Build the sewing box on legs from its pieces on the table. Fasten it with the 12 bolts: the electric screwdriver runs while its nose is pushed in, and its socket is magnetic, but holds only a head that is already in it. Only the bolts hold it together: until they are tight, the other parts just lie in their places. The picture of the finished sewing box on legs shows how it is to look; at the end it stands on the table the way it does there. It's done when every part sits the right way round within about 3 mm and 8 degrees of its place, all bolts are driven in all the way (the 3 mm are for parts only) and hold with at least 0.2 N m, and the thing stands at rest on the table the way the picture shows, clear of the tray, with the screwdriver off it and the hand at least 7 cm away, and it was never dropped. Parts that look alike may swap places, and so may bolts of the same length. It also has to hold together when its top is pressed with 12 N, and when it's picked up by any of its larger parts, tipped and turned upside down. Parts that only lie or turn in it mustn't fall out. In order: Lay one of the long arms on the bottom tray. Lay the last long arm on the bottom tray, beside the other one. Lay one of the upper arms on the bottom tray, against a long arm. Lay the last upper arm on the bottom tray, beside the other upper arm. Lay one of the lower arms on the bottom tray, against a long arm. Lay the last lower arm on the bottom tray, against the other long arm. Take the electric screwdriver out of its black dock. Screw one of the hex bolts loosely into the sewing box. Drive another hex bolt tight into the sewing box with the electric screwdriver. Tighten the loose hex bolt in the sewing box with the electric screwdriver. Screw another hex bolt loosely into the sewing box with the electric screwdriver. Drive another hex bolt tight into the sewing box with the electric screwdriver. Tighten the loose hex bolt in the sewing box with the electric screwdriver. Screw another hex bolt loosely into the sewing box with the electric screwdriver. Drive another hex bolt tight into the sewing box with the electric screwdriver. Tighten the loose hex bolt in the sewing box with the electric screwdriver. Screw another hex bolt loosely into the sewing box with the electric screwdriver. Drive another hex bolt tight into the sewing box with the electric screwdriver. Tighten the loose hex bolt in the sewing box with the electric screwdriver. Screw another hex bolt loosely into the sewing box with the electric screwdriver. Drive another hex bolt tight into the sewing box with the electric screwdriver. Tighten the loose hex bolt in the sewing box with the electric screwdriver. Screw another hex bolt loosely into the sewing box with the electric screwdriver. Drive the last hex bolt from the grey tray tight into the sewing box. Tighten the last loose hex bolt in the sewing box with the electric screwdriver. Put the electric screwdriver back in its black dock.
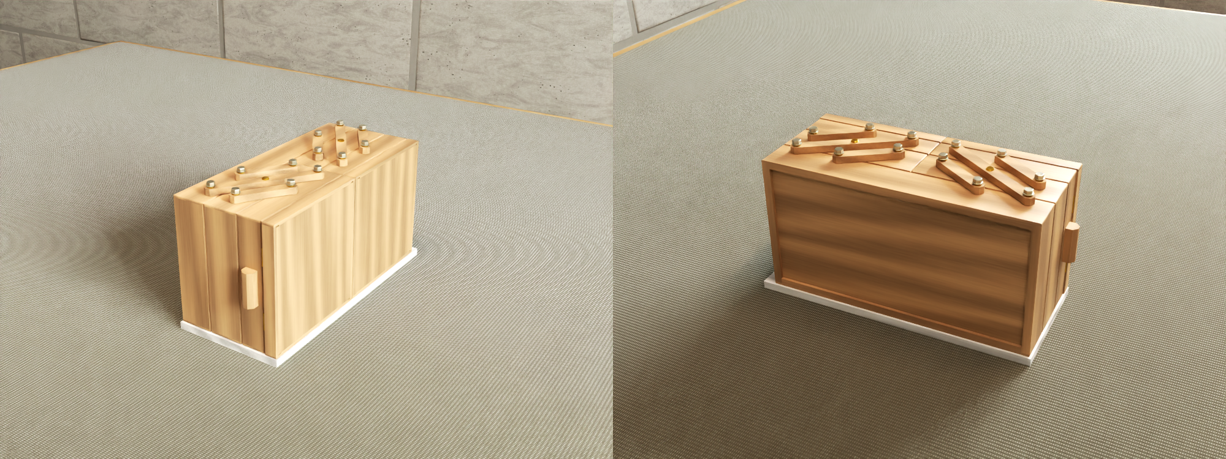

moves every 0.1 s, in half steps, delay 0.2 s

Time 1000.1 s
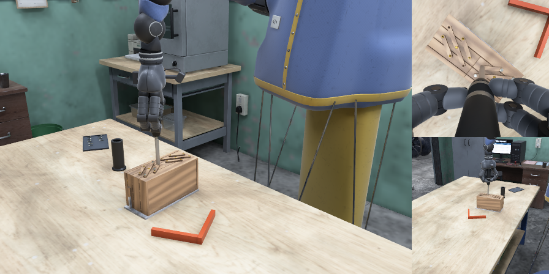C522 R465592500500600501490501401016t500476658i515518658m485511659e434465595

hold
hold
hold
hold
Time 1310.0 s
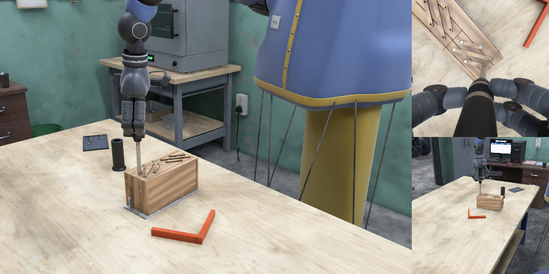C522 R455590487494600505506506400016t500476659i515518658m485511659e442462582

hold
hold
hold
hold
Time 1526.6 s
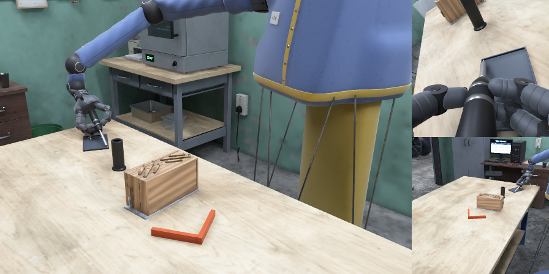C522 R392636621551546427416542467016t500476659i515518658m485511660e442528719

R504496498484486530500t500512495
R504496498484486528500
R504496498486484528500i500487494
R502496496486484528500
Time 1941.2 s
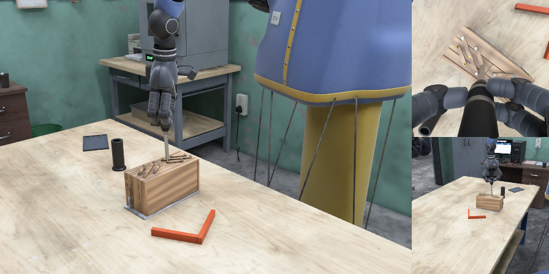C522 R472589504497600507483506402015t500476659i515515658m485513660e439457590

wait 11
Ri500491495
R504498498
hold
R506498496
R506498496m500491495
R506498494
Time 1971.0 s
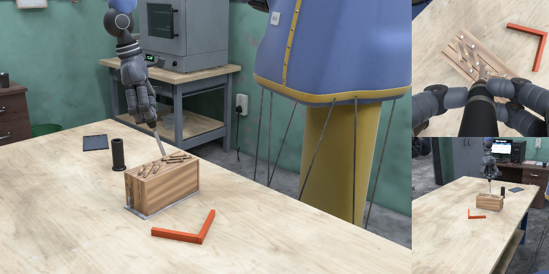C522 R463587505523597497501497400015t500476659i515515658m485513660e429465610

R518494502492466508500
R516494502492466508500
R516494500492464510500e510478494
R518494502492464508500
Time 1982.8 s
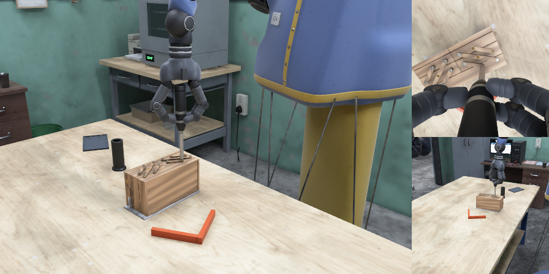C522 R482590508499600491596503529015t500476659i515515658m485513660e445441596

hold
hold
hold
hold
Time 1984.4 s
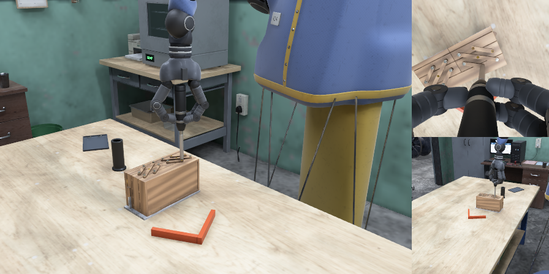C522 R482590508499600491596503529015t500476659i515515658m485513660e445441596

hold
hold
hold
hold
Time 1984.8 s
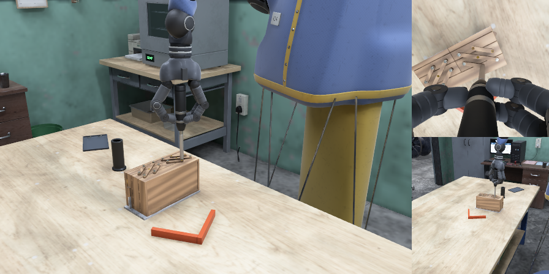C522 R482590508499600491596503529015t500476659i515515658m485513660e445441596

hold
hold
hold
hold
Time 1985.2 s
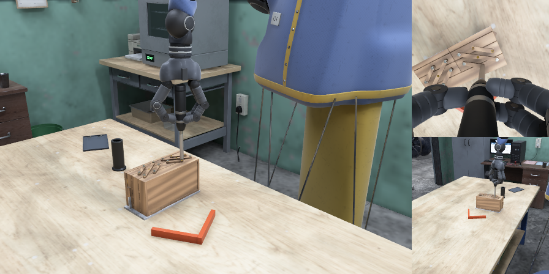C522 R482590508499600491596503529015t500476659i515515658m485513660e445441596

hold
hold
hold
hold
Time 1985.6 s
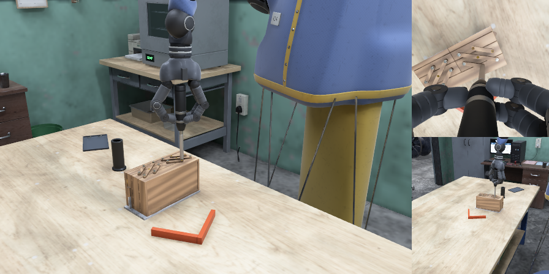C522 R482590508499600491596503529015t500476659i515515658m485513660e445441596

hold
hold
hold
hold
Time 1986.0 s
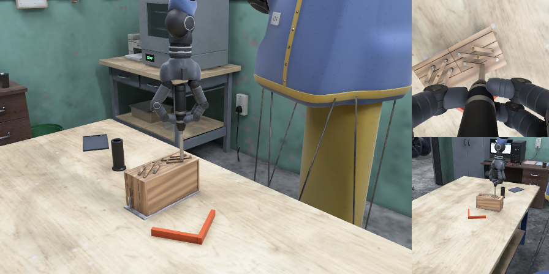C522 R482590508499600491596503529015t500476659i515515658m485513660e445441596

hold
Rt500512494
hold
hold
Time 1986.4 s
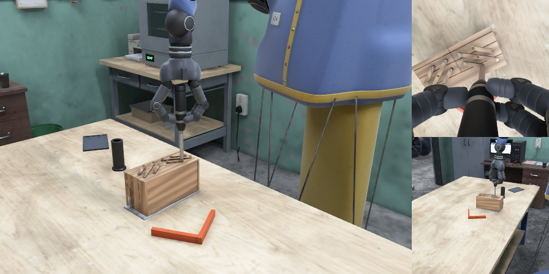C522 R482590508499600491596503529015t500476659i515515658m485513660e445441596

hold
R502500498
R502502498
R504504500i500491495
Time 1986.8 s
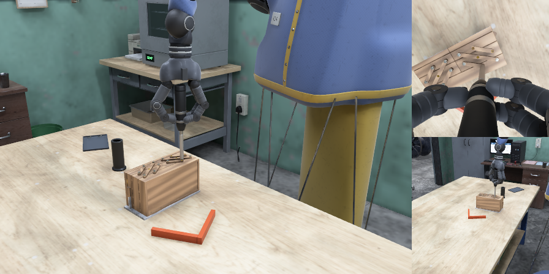C522 R482590508499600491596503529015t500476659i515515658m485513660e445441596

R504506500
R502506500
R502506498m500491495e500502492
hold
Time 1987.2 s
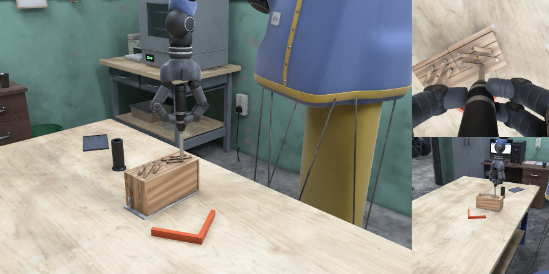C522 R482591508499600491596503529015t500476659i515515658m485513659e444441595

R502504500
hold
R502504500
hold
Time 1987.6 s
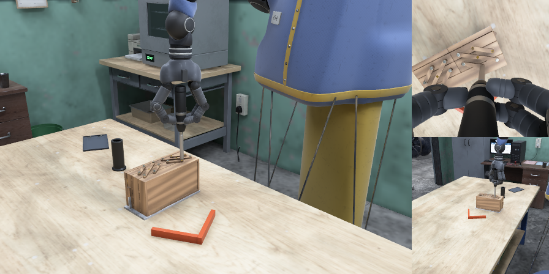C522 R482591508499600491595503529015t500476659i515515658m485513659e445441595

R502504498
hold
hold
R502506500
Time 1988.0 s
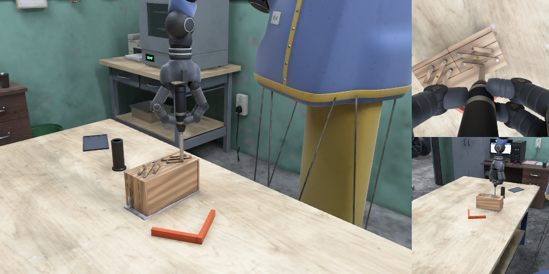C522 R482591508499600491595503529015t500476659i515515658m485513659e445441595

Ri500491496
hold
hold
hold
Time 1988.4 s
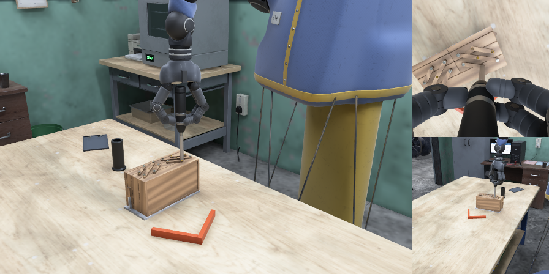C522 R482591508499600491595503530015t500476659i515515658m485513659e445441595

hold
hold
R502504498
hold
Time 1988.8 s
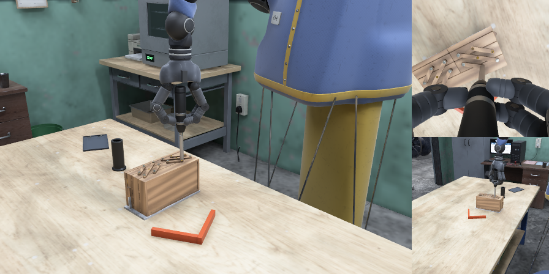C522 R482591508499600491595503530015t500476659i515515658m485513659e444441595

hold
R502506500
hold
hold
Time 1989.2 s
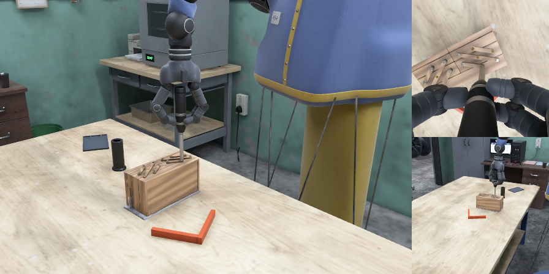C522 R482591508499600491595503530015t500476659i515515658m485513659e444441594

hold
hold
hold
R502506500
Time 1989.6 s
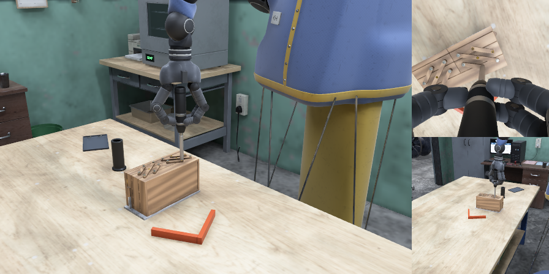C522 R482592508500600491595503530015t500476659i515515658m485513659e444441594

hold
hold
hold
hold
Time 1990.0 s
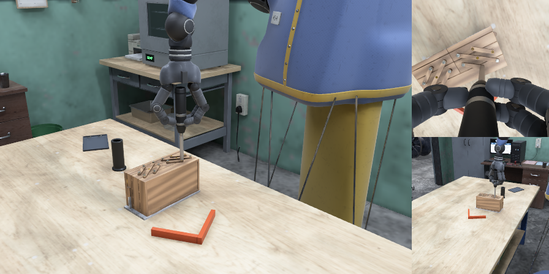C522 R482592508500600491595503530015t500477659i515515658m485513659e444441594

hold
hold
hold
hold
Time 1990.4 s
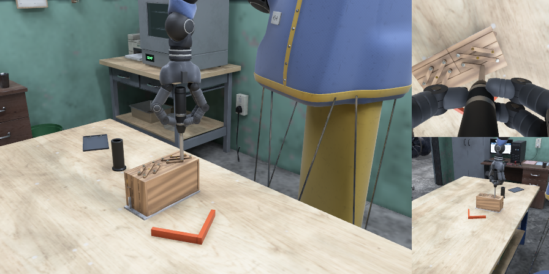C522 R482592508499600491595503530015t500477659i515515658m485513659e444441594

hold
hold
hold
hold
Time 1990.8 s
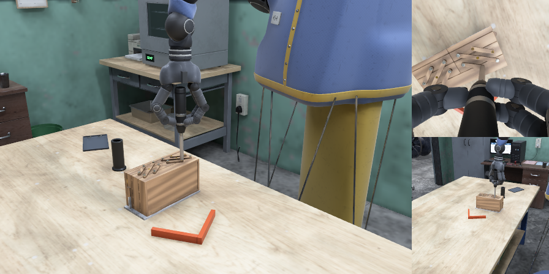C522 R482592508499600491595503530015t500477659i515515658m485513659e444441594

hold
hold
hold
hold
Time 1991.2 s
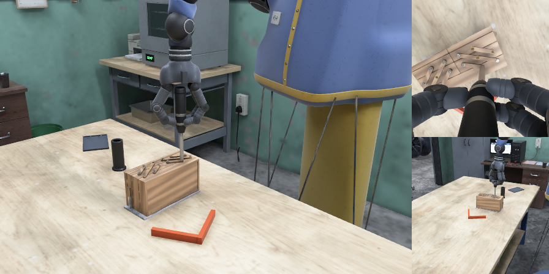C522 R482592508499600491595503530015t500477659i515515658m485513659e444441594

hold
hold
hold
hold
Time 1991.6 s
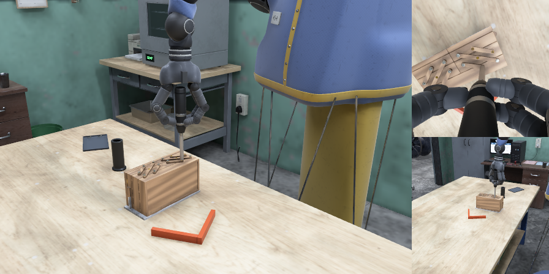C522 R482592508499600491595503530015t500477659i515515658m485513659e444441594

hold
hold
hold
hold
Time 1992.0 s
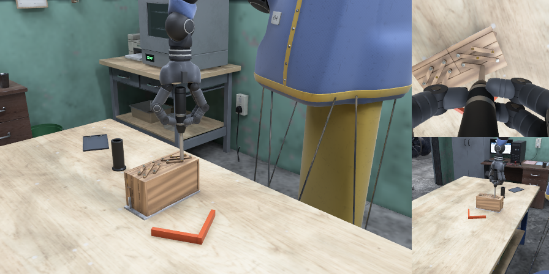C522 R482592508499600491595503530015t500477659i515515658m485513659e444441594

hold
hold
hold
hold
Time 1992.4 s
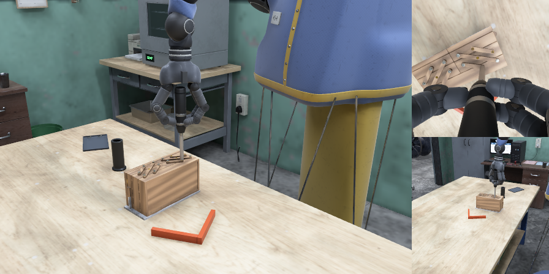C522 R482592508499600491595503530015t500477659i515515658m485513659e444441594

hold
hold
hold
hold
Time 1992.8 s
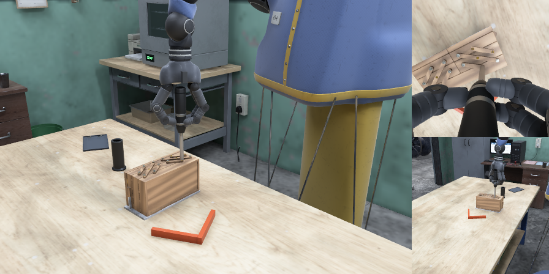C522 R482592508499600491595503530015t500477659i515515658m485513659e444441594

hold
hold
hold
hold
